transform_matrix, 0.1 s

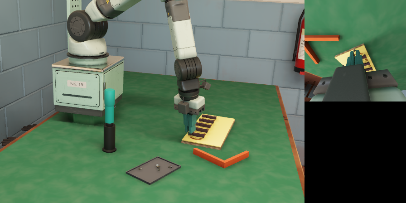R 434 -162 67, 8 16 -98, -92 40 -1, 6. Camera 577 -1385 552, -21 93 -31, 97 24 4
matrix: -0.392 -0.916 0.081 0.434 -0.902 0.400 0.164 -0.162 -0.183 -0.008 -0.983 0.067; gripper: 0.006

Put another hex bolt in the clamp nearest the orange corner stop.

matrix: -0.251 -0.968 0.007 0.450 -0.968 0.251 -0.002 -0.122 0.000 -0.007 -1.000 0.062; gripper: 0.007
